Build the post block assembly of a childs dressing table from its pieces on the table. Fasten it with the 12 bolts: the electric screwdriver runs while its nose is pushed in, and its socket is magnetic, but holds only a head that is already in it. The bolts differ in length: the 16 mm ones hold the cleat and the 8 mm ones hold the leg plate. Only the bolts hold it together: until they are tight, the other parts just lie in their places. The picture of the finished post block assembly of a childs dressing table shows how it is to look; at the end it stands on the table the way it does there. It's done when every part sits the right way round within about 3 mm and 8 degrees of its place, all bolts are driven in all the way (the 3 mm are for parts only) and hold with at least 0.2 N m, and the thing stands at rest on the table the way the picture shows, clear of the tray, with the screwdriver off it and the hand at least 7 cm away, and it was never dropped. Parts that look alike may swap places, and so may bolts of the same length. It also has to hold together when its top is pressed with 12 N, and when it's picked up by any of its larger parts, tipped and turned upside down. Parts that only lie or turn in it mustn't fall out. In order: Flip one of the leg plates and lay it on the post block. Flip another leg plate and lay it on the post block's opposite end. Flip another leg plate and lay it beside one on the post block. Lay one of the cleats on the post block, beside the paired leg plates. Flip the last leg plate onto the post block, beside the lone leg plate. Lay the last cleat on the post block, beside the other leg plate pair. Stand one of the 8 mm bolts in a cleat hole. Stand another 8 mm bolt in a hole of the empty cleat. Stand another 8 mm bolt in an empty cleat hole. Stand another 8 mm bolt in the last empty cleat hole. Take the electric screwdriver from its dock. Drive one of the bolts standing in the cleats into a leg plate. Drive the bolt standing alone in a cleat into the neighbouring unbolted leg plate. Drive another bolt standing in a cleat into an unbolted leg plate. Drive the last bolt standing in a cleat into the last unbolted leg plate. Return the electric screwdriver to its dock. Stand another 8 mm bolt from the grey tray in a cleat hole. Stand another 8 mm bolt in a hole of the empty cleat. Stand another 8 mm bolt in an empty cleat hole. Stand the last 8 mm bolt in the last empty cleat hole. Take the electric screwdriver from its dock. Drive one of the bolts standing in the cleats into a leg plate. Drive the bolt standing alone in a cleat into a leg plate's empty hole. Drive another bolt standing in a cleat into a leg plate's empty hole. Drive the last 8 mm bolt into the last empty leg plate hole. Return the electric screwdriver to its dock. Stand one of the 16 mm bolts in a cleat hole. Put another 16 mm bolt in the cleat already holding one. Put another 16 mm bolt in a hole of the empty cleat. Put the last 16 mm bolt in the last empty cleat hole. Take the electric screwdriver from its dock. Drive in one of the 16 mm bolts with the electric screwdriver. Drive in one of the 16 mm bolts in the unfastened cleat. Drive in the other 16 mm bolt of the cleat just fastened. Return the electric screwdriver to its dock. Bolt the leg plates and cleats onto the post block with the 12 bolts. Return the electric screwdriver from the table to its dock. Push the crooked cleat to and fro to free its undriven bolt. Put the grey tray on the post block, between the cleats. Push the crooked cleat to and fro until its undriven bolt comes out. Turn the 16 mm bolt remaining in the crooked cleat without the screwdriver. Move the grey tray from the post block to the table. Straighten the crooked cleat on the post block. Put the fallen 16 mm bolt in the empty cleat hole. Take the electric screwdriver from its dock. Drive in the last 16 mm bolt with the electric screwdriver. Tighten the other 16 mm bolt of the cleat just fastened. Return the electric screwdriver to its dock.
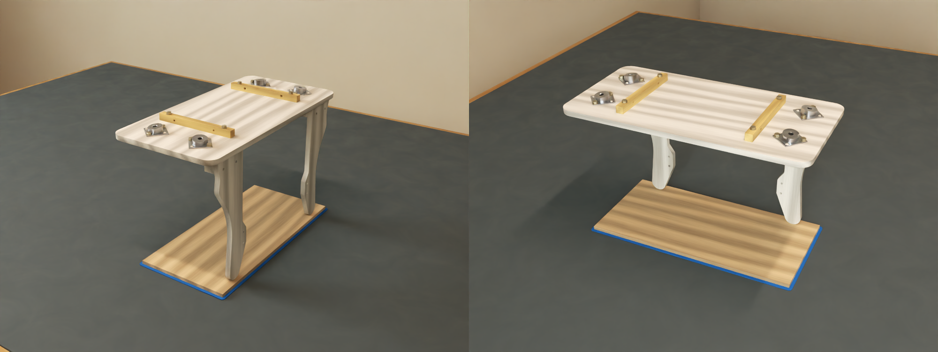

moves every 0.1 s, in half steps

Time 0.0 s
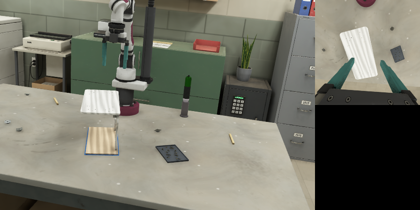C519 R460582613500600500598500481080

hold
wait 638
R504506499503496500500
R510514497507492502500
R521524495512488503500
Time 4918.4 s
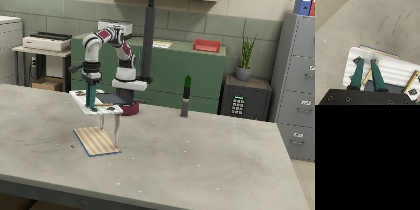C519 R442617576499600501439499579021

hold
hold
hold
hold
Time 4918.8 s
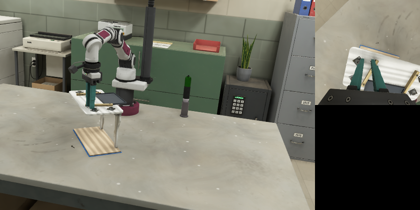C519 R442617576499600501439499579021

hold
hold
hold
hold
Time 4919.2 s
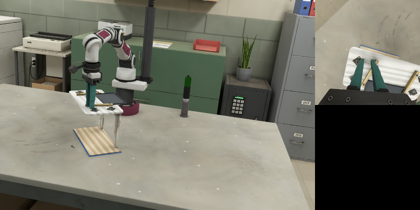C519 R442617576499600501439499579021

hold
hold
hold
hold
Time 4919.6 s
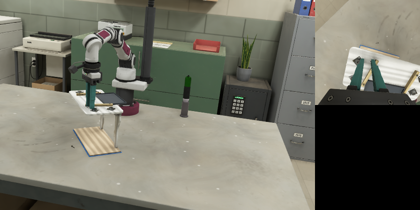C519 R442617576499600501439499579021

hold
hold
hold
hold
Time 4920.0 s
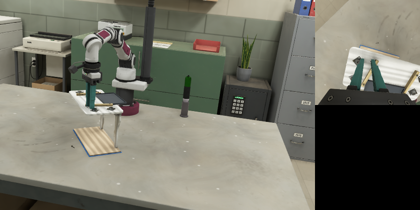C519 R442617576499600501439499579021

hold
hold
hold
hold
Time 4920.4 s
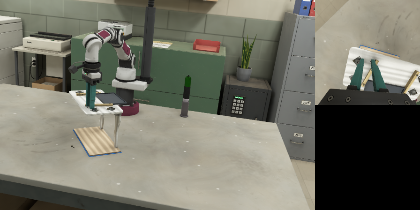C519 R442617576499600501439499579021

hold
hold
hold
hold
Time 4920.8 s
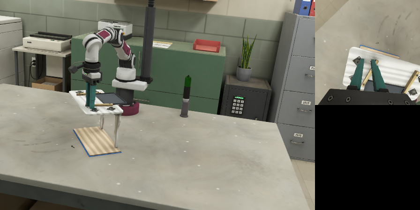C519 R442617576499600501439499579021

hold
hold
hold
hold
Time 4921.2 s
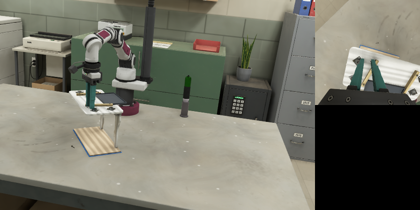C519 R442617576499600501439499579021

hold
hold
hold
hold
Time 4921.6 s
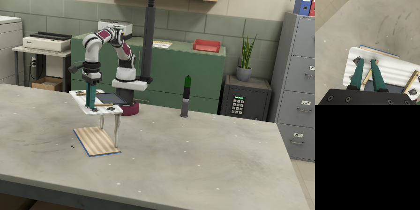C519 R442617576499600501439499579021

hold
hold
hold
hold
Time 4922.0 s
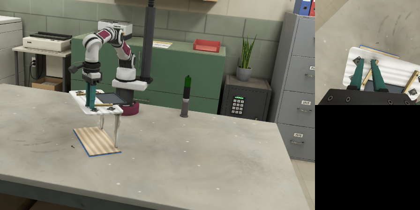C519 R442617576499600501439499579021

hold
hold
hold
hold
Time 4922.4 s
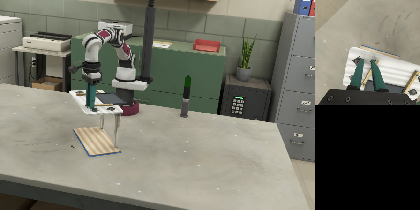C519 R442617576499600501439499579021

hold
hold
hold
hold
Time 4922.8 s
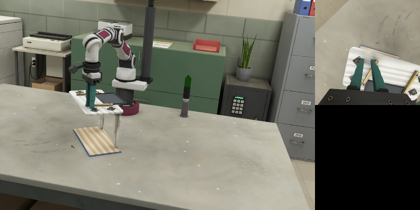C519 R442617576499600501439499579021

hold
hold
hold
hold
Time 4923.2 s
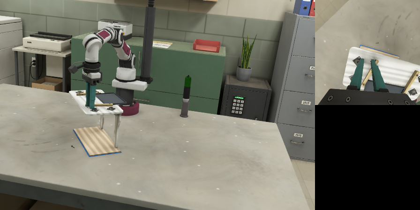C519 R442617576499600501439499579021

hold
hold
hold
hold
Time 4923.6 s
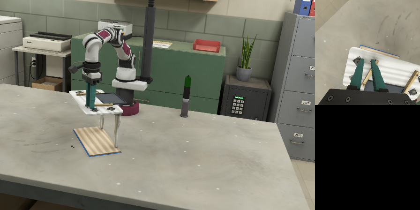C519 R442617576499600501439499579021

hold
hold
hold
hold
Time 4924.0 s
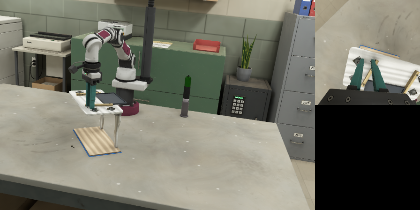C519 R442617576499600501439499579021

hold
hold
hold
hold
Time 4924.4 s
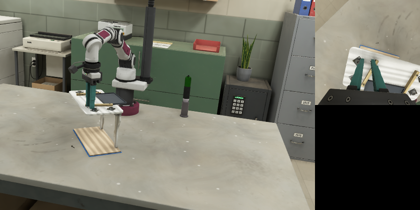C519 R442617576499600501439499579021

hold
hold
hold
hold
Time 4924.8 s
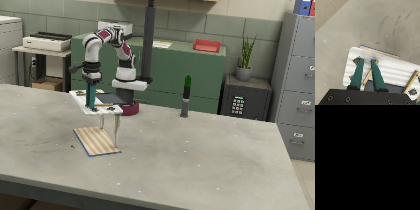C519 R442617576499600501439498579021

R500500500500502500489
hold
hold
hold
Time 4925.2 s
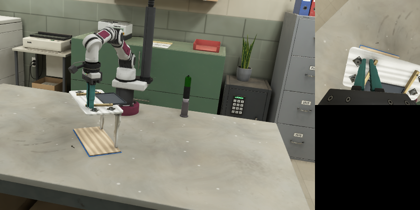C519 R442617576499600501439498579009

R500498500
R500490500
R498484501
R498480501
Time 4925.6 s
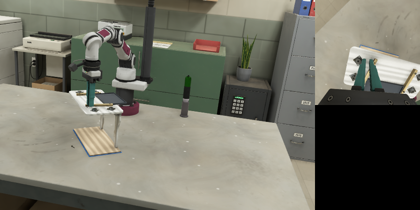C519 R442615576499600501439499580009

R498482501500504500500
R499488498500522500500
R503496498500532500500
R510498493500524500500
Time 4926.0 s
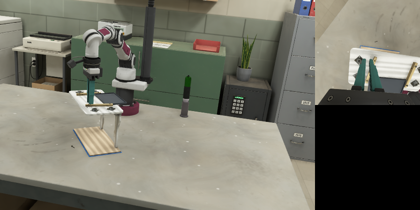C519 R442612576499600501452499588009

R516498491500508500540
R510500493500502500540
R503500498500500500540
R500500500500500500540
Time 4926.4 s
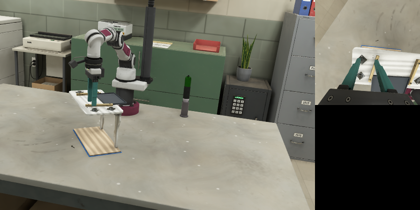C519 R444612575499600501454499589042

R500500500500500500537
hold
hold
hold
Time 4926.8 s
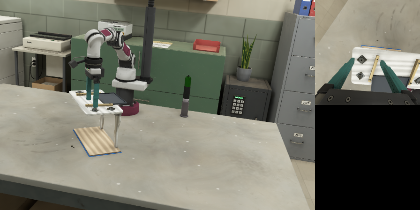C519 R444612575499600501454499589079

R500504500
R500512500
R500518500
R500520500
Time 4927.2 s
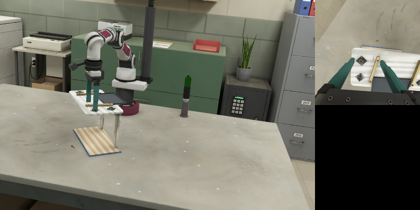C519 R444615575499600501454499589079

R500518500
R500514500
R499508498
R500504500
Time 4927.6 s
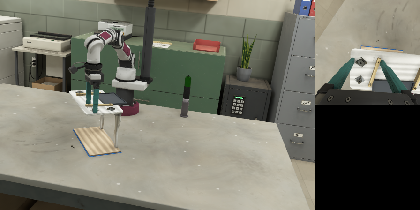C519 R444618575499600501454499589079

hold
hold
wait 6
R500500500500500500492
hold
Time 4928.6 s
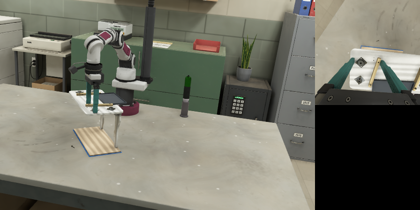C519 R444618575499600501454499589079

hold
hold
R498500501500500500483
R500500500
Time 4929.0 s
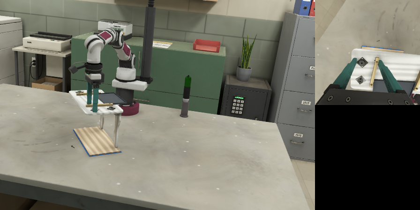C519 R444617574499600500454500589066

R498502501
R500502500
R502500499
hold
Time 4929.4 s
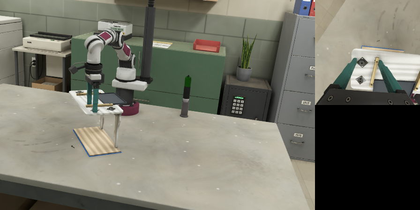C519 R444618574499600501454499589065

R502500499
hold
hold
hold
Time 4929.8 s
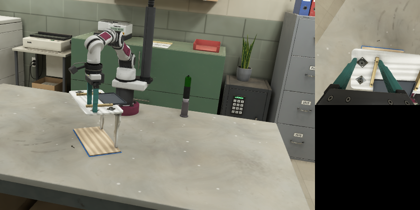C519 R444618574499600501454499589065

hold
hold
hold
hold
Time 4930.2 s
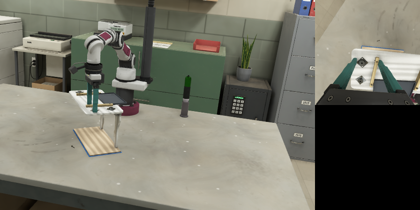C519 R444618574499600501455499589065

hold
hold
hold
hold
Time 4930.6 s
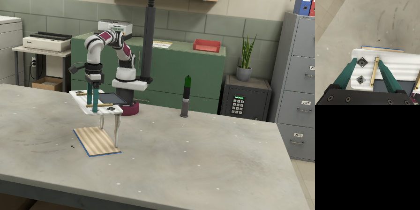C519 R444618574499600501455499589065

hold
hold
hold
hold
